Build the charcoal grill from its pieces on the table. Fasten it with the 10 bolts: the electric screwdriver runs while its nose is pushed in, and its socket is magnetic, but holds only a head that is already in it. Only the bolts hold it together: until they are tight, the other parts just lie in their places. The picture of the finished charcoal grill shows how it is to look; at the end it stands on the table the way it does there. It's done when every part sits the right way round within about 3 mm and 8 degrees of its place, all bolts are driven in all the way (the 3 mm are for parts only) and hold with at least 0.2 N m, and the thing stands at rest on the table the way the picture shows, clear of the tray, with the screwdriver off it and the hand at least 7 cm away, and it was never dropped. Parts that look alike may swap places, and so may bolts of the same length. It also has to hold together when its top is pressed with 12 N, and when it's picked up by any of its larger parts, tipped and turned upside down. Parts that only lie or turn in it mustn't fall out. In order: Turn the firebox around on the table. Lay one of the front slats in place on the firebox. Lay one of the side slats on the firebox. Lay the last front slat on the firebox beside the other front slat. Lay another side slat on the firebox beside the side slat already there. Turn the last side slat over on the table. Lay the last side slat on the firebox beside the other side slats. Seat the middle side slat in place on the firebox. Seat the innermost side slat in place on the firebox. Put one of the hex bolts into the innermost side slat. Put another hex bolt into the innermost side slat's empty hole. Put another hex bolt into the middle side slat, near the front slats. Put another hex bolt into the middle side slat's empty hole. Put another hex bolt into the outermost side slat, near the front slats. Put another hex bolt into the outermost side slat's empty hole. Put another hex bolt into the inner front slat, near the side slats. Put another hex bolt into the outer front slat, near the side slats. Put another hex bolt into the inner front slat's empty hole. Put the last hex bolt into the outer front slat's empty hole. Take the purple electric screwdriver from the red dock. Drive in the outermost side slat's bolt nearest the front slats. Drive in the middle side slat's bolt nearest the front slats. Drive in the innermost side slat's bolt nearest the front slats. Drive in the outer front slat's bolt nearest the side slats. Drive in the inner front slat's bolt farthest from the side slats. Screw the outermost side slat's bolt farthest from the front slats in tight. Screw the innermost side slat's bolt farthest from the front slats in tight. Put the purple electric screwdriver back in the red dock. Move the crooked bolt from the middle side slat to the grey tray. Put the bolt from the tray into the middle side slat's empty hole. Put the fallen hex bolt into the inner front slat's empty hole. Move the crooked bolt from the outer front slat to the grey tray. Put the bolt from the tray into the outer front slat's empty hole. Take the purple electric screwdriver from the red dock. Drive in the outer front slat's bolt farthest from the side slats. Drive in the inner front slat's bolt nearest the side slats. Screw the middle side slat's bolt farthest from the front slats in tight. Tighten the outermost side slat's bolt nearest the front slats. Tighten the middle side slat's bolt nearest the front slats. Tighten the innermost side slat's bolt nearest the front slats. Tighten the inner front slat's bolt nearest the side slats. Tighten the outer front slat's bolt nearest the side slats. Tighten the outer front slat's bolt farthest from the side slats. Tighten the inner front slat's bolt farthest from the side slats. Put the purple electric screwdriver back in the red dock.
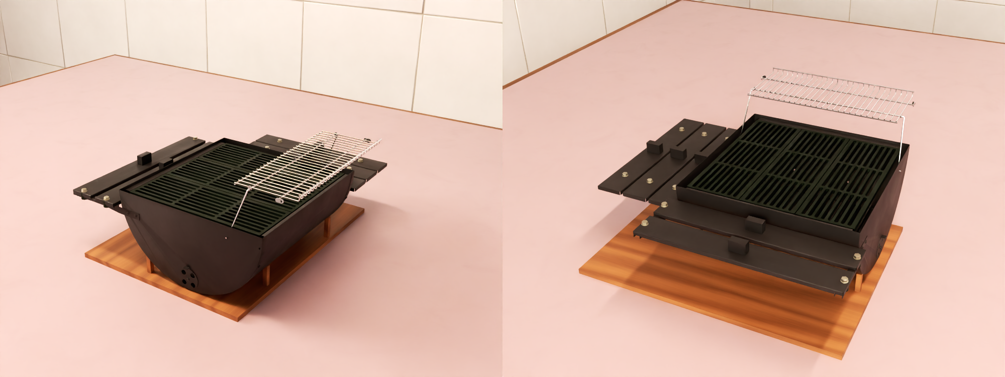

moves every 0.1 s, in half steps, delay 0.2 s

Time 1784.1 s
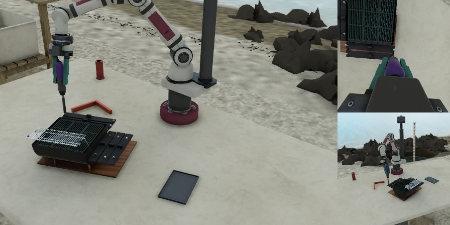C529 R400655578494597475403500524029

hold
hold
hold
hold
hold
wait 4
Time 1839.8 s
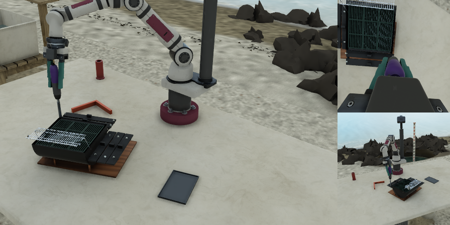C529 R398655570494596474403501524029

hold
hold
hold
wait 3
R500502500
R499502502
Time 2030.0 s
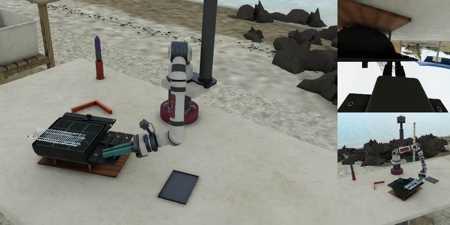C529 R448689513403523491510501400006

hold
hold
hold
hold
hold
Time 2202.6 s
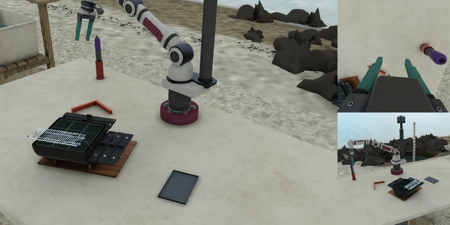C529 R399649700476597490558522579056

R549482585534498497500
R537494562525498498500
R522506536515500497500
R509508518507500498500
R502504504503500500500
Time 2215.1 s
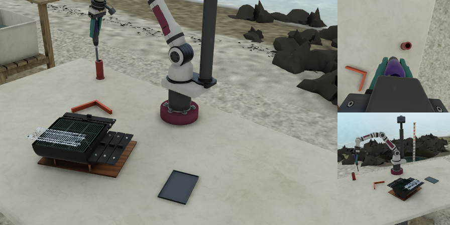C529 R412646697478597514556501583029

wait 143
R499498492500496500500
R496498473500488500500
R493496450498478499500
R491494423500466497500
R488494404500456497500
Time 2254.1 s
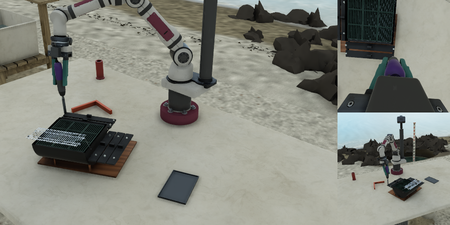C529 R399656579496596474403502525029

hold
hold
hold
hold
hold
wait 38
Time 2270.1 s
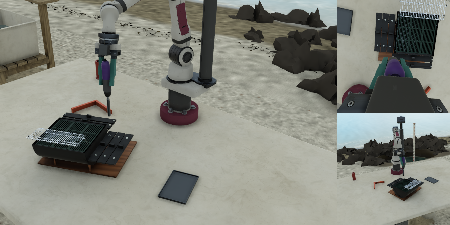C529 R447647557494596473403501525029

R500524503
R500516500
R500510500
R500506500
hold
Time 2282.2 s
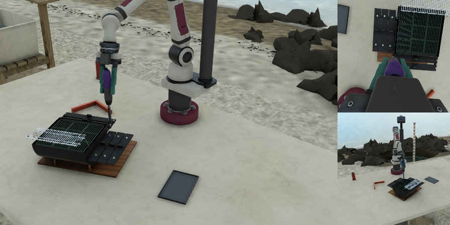C529 R448654558494596473403501525029

R500506500
R500506500
R500506500
R500510500
hold
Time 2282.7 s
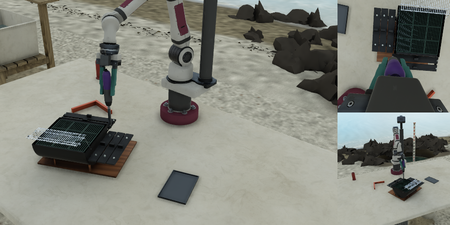C529 R447656558494596473403501525029

hold
hold
hold
hold
hold
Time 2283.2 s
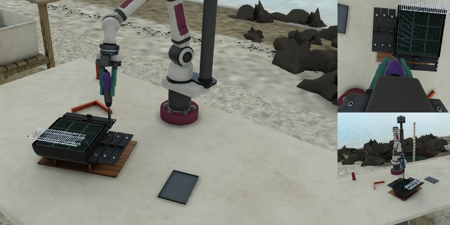C529 R447656558494596473403501525029

R500504500
R498500499
hold
R500500500
hold
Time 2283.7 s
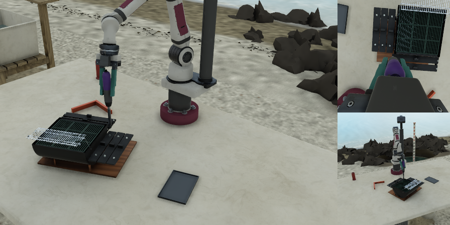C529 R447656558495596473403502525029

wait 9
R500504500
R500506500
R500506500
R500508500
hold
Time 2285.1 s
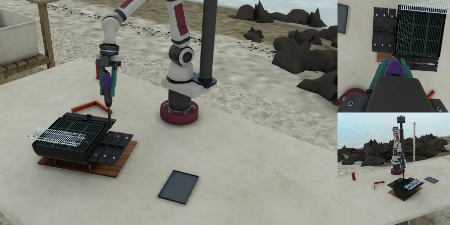C529 R447656558494596473403501525029

hold
hold
hold
hold
hold
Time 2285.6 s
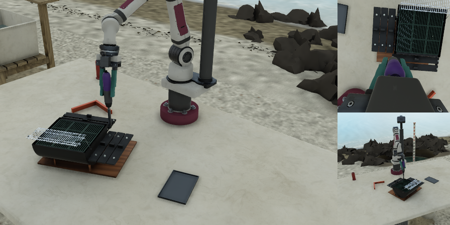C529 R447657558494596473403501525029

hold
hold
hold
R500502500
R500498500
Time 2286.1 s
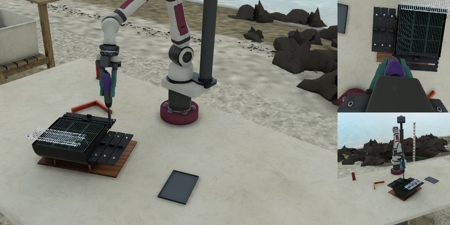C529 R447657558494596473403501525029

R500498500
hold
hold
hold
hold
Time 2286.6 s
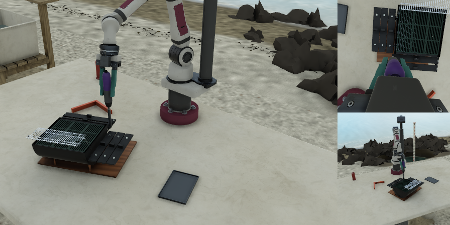C529 R447657558494596473403501525029

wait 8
R500492500
R500480500
R499462492
R499448479
R500454453
R501474423500500500500
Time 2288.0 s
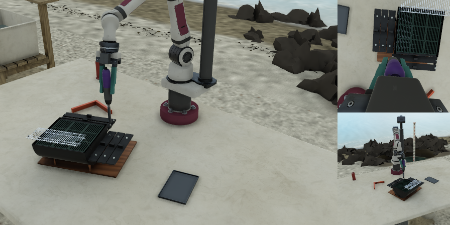C529 R447653557494596473403501525029

R502492403
R502498398
R502498398
R505498400498500499500
R504500404
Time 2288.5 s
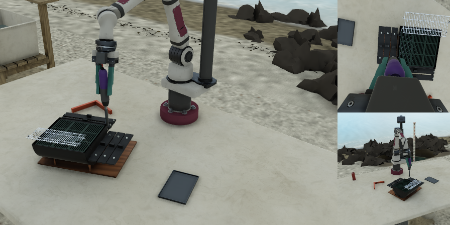C529 R448646535494597475403501525029

R505500410
R503500427499498502500
R501502452
R500502474
R501502490497500500500
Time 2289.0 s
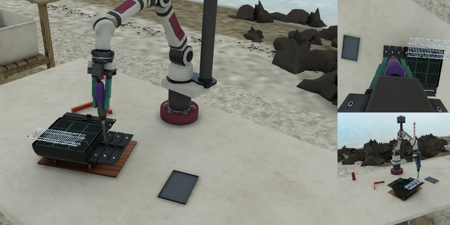C529 R449646513495597476403501524029

hold
hold
hold
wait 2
R500498500
hold
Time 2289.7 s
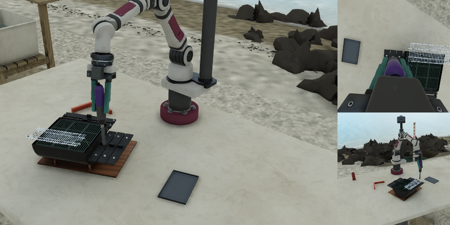C529 R449647510495597475403501524029

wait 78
R500502500
R500508500
R500518500503500500500
R500526500
R498528499
R498528499
R500524500
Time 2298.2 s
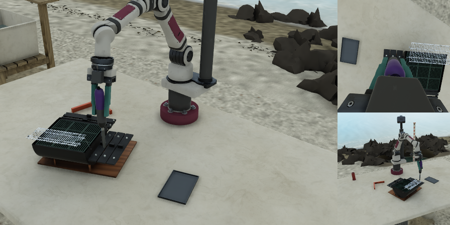C529 R449652510495597476403501524029

R502518501
R500512500
R500506500
hold
hold
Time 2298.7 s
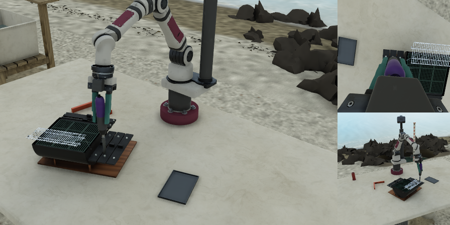C529 R449657510495597476403501524029

hold
hold
hold
hold
hold
hold
hold
hold
hold
hold
hold
hold
hold
hold
hold
R499500502
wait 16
R500500500
R500502500
R500506500
R502506501
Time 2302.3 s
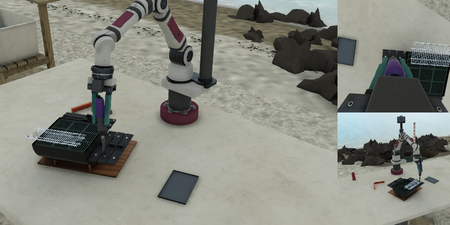C529 R449658510495597476403501524029

R502506501
R500508500
hold
hold
hold
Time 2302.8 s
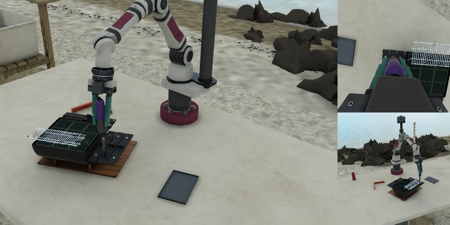C529 R449659510495597476403501524029

hold
hold
hold
R500502500
R500500500
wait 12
R500504500
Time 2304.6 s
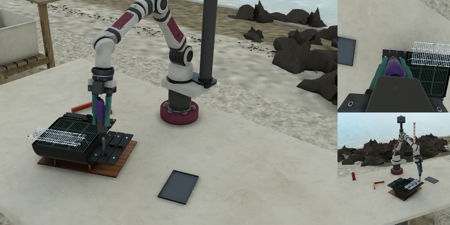C529 R449659510495597476403501524029

R500506500
R500508500
R500508500
R500508500
R500508500
R500508500
R500508500
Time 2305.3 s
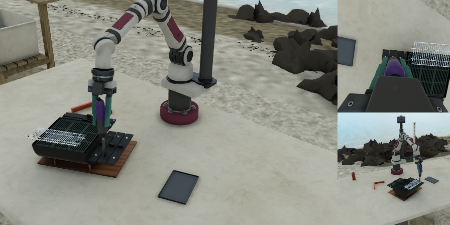C529 R449660510495597476403501524029

R500508500
R500508500
hold
R500508500
hold
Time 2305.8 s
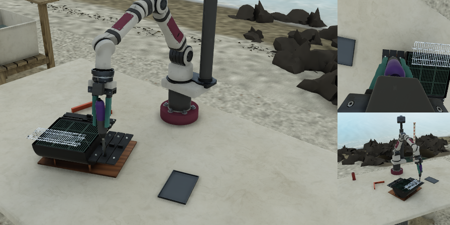C529 R449660510495597476403501524029

R500508500
hold
R500508500
hold
R500508500
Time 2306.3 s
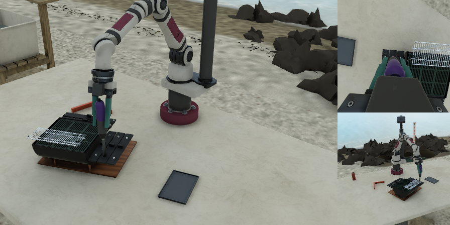C529 R449660510495597476403501524029

hold
hold
hold
hold
hold
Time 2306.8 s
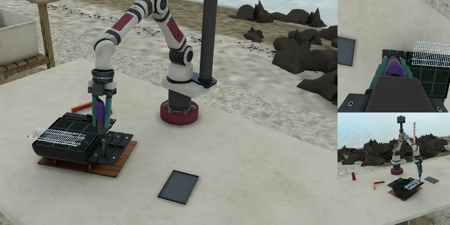C529 R449661510495597476403501524029

hold
hold
hold
hold
hold
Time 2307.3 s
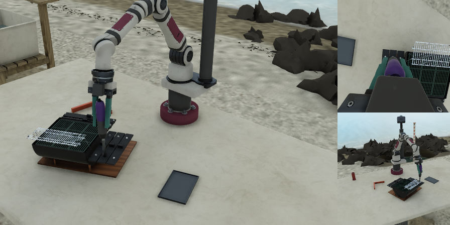C529 R449661510495597475403501523029

hold
hold
hold
hold
hold
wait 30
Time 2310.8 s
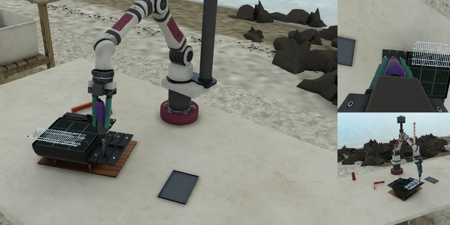C529 R449661510495597476403501524029

hold
hold
hold
hold
hold
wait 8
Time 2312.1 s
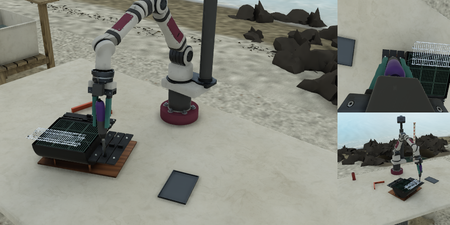C529 R449661510495597476403501524029

hold
R500502500
R500488500
R505476509
R519468534
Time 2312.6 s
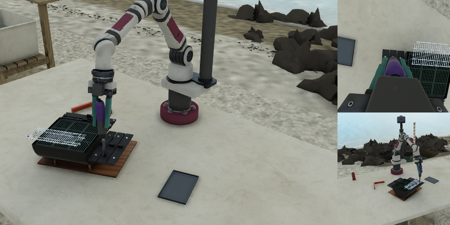C529 R449660510495597476403501524029

R532470558
R544482578500500500500
R551494589
R551498592501500498500
R544498581
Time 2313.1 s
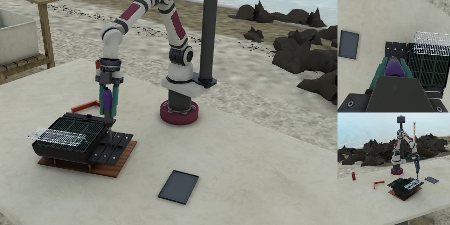C529 R456655524494596474403500525029

R531500557
R519502534501500498500
R508500515
hold
R500498500
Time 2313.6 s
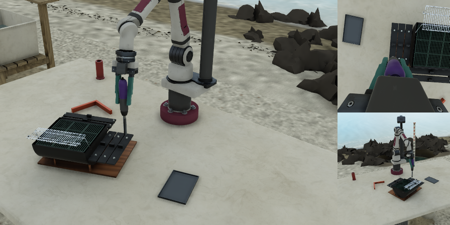C529 R465655540494596474403501525029

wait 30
R500500500
R500504500
R500506503497500500500
R500508503
R502510504
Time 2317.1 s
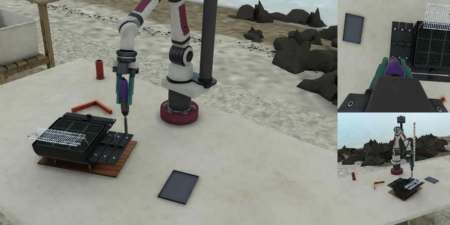C529 R465656540495596474403501525029

R500510503
R502508501
R500508500
R500508500
R500508500
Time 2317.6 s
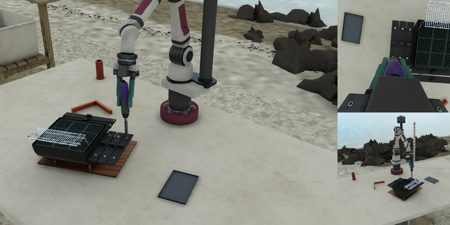C529 R465658540494596473403501525029

R500508500
hold
R500504500
hold
R500506500
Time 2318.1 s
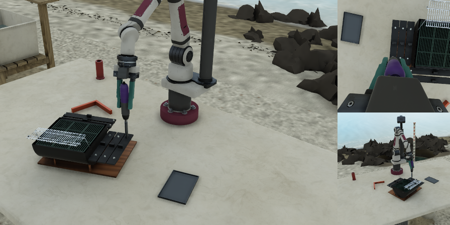C529 R465660540495596473403501525029

R500506500
R500508500
R500508500
R500508500
hold
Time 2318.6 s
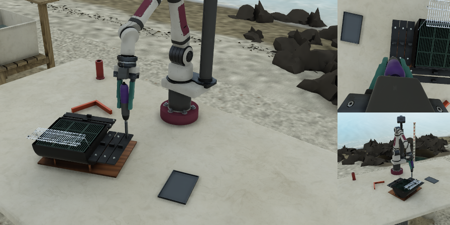C529 R465660540495596473403501525029

R500508500
hold
hold
hold
hold
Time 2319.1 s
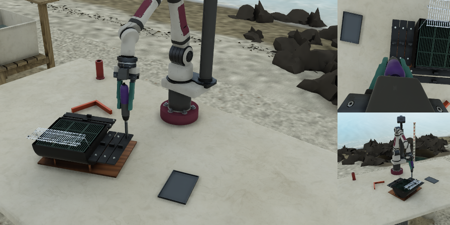C529 R465661540495596473403501525029

hold
hold
hold
hold
hold
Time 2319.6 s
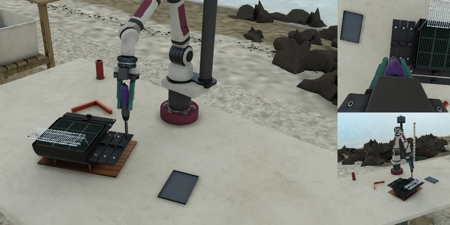C529 R465661540495596473403501524029

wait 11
R500494500
R500480500
R485472503
R466466506
R461478509503500500500
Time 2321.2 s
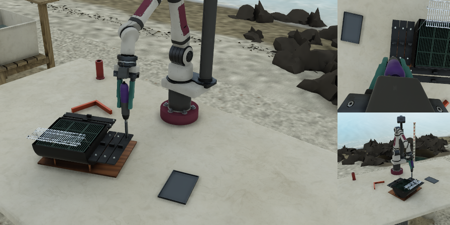C529 R465658540494596473403501525029

R466494506
R479500503
hold
hold
hold
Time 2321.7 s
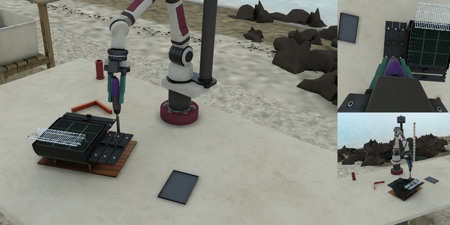C529 R457655542495597474403501524029

hold
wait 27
R500502500
R500506500503500500500
R500510500
R498510499
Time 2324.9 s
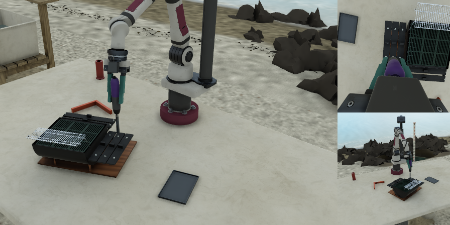C529 R457656542495597475403501524029

R498510499
R500508500
R500508500
R500510500
R500508500
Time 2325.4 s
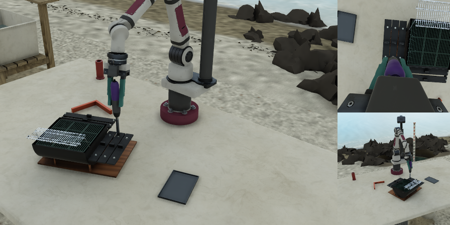C529 R457658541495597476403501524029

R500506500
R500506500
R500506500
R500506500
R500506500
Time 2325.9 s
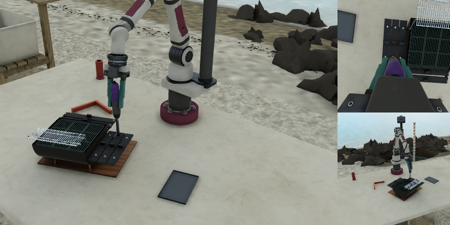C529 R457660541495597476403501525029

hold
R500508500
hold
R500508500
hold
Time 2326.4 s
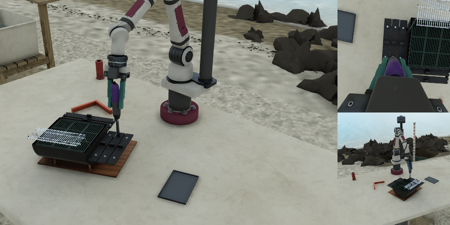C529 R457660541495597476403501524029

R500508500
hold
R500508500
hold
hold
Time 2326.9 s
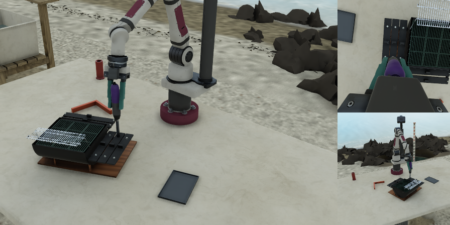C529 R457661541495597476403501524029

hold
hold
hold
hold
hold
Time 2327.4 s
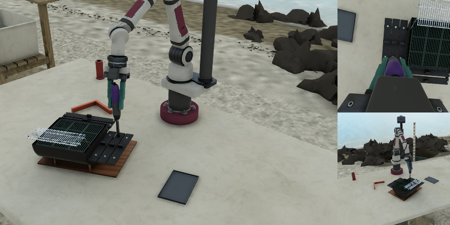C529 R457661541495597476403501524029

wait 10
R500504500
R500494500
R497480500
R482472506
R465466510497500500500
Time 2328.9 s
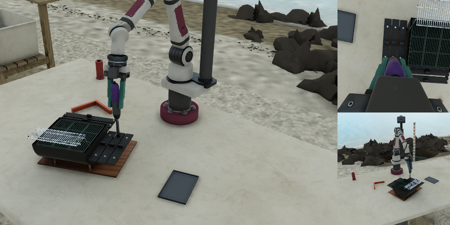C529 R457659541495597476403501524029

R463480511
R467494509
R481500505
hold
hold
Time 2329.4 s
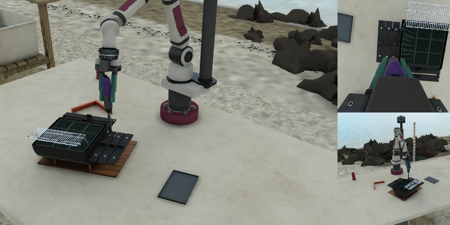C529 R449655544495597475403502524029

hold
hold
R499498502
hold
R500498500
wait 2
